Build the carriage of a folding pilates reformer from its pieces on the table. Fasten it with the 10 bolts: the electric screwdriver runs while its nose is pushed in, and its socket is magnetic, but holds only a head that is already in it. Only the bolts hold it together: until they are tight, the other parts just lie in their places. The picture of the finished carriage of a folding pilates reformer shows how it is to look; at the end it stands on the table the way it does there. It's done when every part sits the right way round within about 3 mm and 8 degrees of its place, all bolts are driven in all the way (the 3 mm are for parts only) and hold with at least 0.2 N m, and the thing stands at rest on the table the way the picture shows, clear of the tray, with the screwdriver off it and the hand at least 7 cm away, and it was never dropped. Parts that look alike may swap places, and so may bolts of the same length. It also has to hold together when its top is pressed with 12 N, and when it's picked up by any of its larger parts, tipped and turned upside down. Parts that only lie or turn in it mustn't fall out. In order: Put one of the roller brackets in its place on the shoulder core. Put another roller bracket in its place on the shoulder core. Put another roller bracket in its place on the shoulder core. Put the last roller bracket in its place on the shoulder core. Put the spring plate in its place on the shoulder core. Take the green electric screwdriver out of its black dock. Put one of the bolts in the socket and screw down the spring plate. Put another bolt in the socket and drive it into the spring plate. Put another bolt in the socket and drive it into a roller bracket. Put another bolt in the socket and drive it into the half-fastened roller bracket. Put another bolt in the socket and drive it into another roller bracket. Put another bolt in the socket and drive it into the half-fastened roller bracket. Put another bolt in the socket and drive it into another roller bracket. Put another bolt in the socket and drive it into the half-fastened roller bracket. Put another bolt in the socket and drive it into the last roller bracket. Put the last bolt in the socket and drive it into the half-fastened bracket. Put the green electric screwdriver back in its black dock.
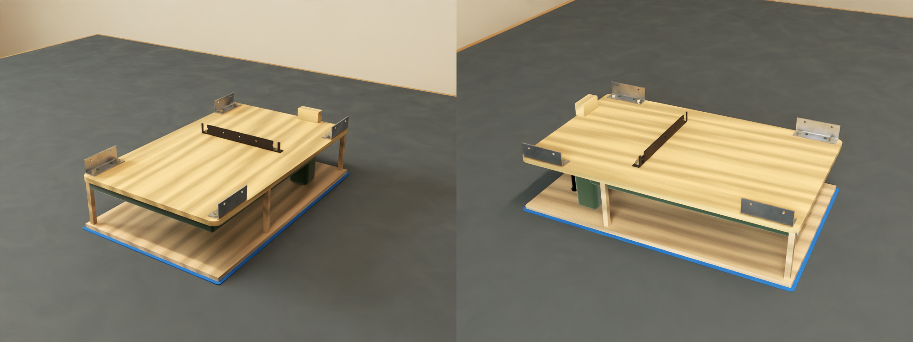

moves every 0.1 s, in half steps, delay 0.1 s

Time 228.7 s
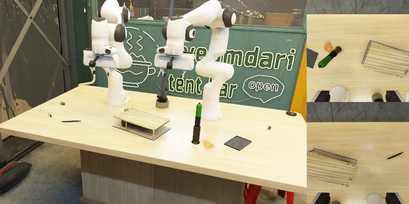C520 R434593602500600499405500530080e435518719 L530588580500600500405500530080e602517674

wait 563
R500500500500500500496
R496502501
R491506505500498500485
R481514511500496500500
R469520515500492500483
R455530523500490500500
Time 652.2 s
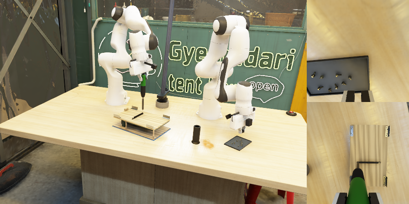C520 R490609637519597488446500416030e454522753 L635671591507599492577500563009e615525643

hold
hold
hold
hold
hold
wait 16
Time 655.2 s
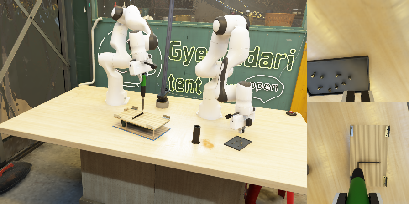C520 R490609637519597488446500416030e454522753 L635671591507599492577500563009e615525643

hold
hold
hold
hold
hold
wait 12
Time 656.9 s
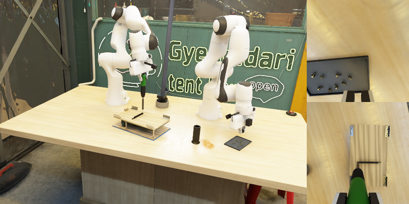C520 R490609637519597488446500416030e454522753 L635671591507599492577500563009e615525643

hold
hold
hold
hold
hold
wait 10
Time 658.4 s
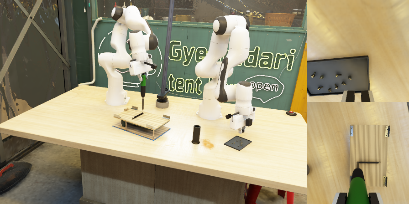C520 R490609637519597488446500416030e454522753 L635671591507599492577500563009e615525643

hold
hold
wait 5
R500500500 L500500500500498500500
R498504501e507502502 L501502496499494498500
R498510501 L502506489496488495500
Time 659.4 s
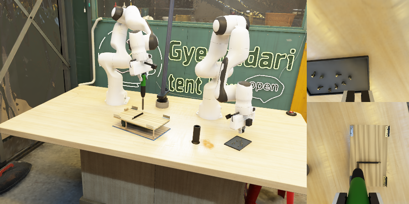C520 R490609637519597488446500416030e453522753 L635671590507599492577500564009e615525643

R496514501 L503510480493480492500
R496518501 L504512475490476489500
R498516501 L504514477490478489500
R500510500 L504520482493482492500
R502504499 L502526489496490495500
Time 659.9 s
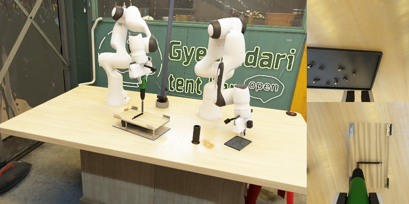C520 R490614638519597488446500416030e454522751 L636674585516598488564499577009e607528635

L501528496
R502500499 L500524500
L500516500
R500502500 L498510501
R499504498 L500504500
